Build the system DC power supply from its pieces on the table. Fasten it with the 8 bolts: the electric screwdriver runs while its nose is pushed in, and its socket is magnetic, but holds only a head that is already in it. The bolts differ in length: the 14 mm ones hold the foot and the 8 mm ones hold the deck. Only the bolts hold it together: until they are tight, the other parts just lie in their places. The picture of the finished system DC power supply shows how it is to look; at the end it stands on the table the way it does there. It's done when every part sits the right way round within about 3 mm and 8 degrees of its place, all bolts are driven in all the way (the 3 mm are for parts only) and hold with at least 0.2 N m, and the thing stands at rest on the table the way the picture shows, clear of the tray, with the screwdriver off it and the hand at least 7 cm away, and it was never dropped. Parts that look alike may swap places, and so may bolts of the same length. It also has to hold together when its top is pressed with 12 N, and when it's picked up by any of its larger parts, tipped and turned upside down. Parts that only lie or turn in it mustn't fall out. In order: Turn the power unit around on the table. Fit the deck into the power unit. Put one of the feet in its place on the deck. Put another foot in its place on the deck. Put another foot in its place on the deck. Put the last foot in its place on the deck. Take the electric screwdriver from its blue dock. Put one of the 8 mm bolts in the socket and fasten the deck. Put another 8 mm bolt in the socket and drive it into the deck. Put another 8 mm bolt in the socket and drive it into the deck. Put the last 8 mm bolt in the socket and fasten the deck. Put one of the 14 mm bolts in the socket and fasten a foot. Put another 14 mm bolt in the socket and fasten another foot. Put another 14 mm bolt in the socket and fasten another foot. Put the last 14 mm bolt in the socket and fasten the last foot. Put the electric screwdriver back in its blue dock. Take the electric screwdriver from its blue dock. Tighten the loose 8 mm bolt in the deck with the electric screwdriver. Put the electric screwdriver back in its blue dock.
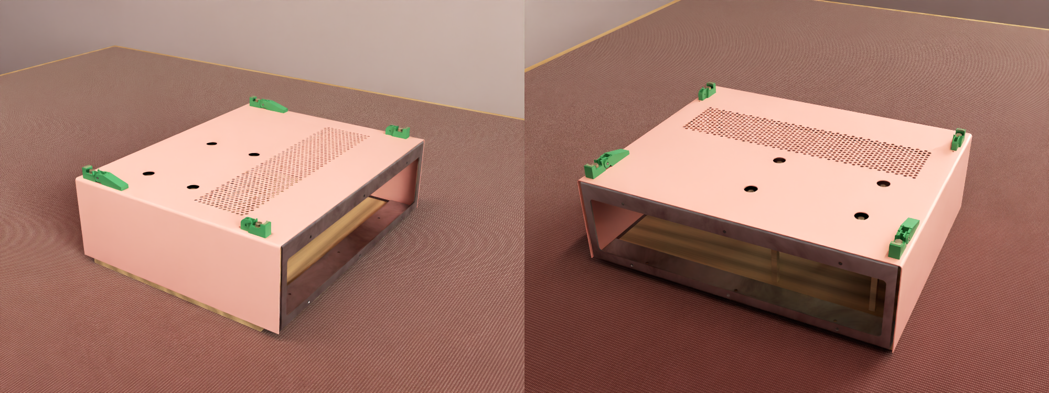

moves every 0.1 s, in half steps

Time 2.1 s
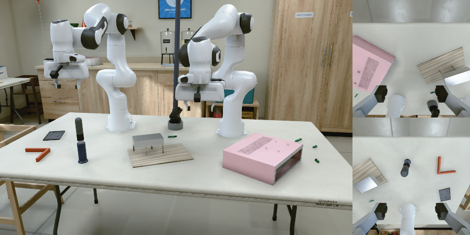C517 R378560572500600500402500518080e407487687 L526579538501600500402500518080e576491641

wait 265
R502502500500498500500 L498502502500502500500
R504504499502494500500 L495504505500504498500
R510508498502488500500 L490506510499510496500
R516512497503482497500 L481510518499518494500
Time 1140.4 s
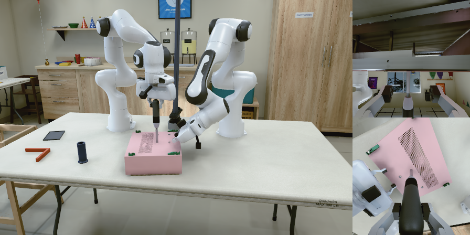C517 R478584572500600500413500550033e420492668 L498621567419557513485500401060e570499624

hold
hold
hold
hold
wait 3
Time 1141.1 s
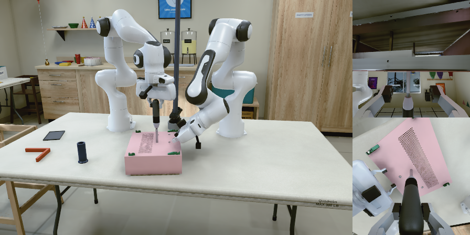C517 R478584572500600500413500550033e420492668 L498621567419557513485500401060e570499624

R500500502
R500494500
R500486500
R502478500
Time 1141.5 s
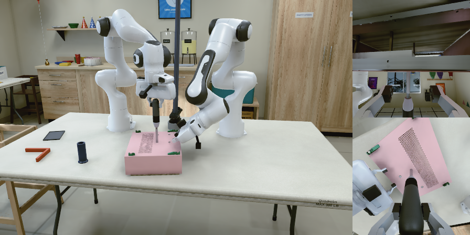C517 R478583572500600500413500550033e420492669 L498621567419557513485500401060e570499624

R502466500
R500464500
R498468500
R500472500
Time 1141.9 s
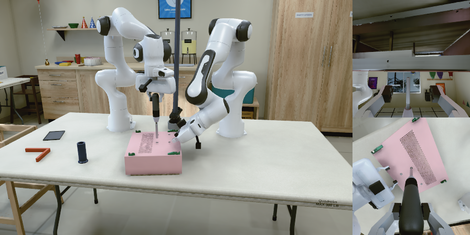C517 R478576572500600500413500550033e420491671 L498621567419557513485500401060e571499624

R500482500
hold
hold
R500498500
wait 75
R500496500 L502498500
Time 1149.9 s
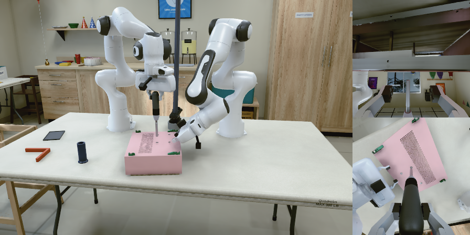C517 R478575572500600500413500550033e420491672 L498621567419557513485500401060e570499624

R498486500 L506490499
R490476500 L514476497
R463478500 L526460496
R434488500 L538448494
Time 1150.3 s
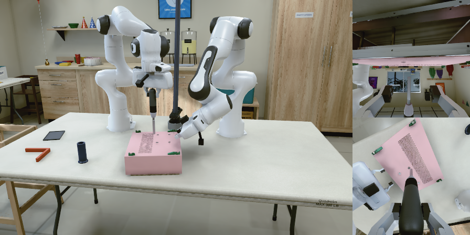C517 R473572572500600500413500550033e419490675 L503615566419557512485500401060e572496628

R412494499 L545440492
R402496499 L552436493
R397498496 L561430491
R396498492 L567428490
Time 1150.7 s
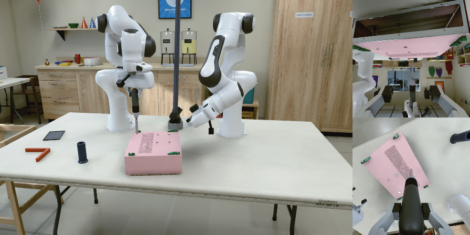C517 R451571571501600500413501550033e416488682 L515600564419558512485500401060e578491640

R395498488 L565432488
R395498486 L555442488
R397498485 L537458492
R397496487 L522474497
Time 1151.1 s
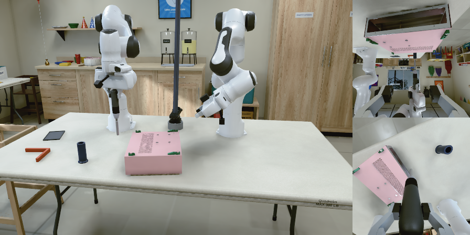C517 R432571569501600500413501550033e413488683 L524590562419558512485500401060e582488650

R394496492 L508488500
R393498498
R395500506 L500500498
R399500514
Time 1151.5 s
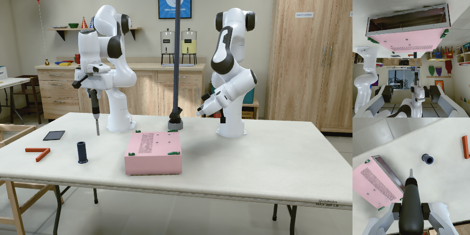C517 R406571569501600500413501550033e411488684 L526589562419558513485500401060e582488651

R402500519 L500500500
R408502520
R424508516
R445516512
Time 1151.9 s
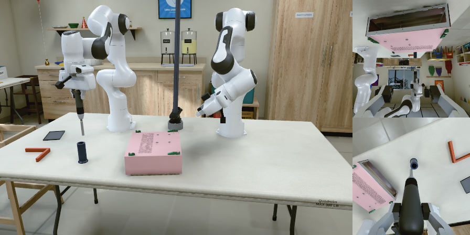C517 R388573572501600500413501550033e408488686 L526589562419558513485500401060e582488651

R471522506
R490520502
R502512500
R502502500
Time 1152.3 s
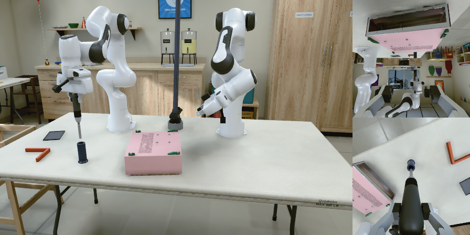C517 R385577573500600500413500550033e408488685 L526589562419558513485500401060e582488651

hold
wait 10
R500500500
R500508500
R502518502
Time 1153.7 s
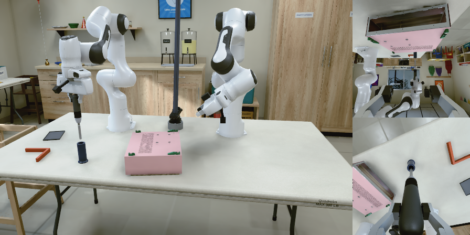C517 R385577573500600500413500550033e408488685 L526589562419558513485500401060e582488651

R502532502498500500500
R502542500
R498548500
R498548500
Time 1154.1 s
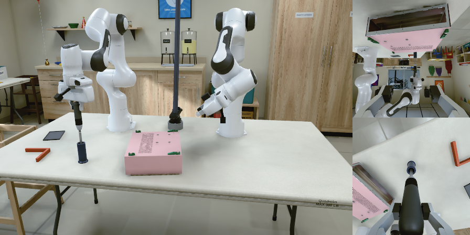C517 R386586573500600499413501550033e407488682 L526589562419558513485500401060e582488651

R498548500
R502550498
R500548498
R500546500
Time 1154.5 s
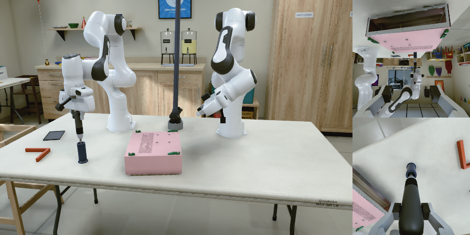C517 R386597573500600499413501550033e405489676 L526589562419558513485500401060e582488651

R498534500
R500522500
R500512500
R500510502
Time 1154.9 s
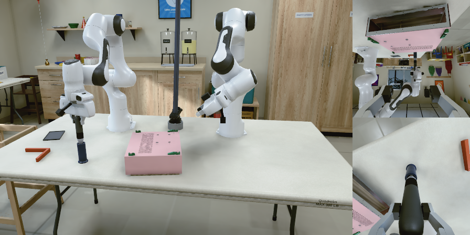C517 R385603573500600499413501550033e405490672 L526589562419558513485500401060e582488651

R500506500
R500506500
R500504500
R500502500
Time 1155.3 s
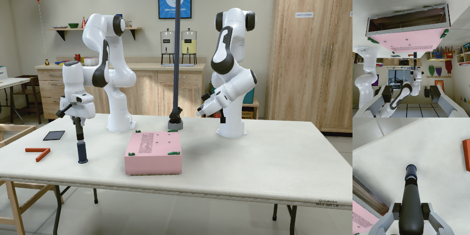C517 R385605573500600499413501550033e404491672 L526589562419558513485500401060e582488651

R500500500
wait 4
R500500500500500502527
hold
hold
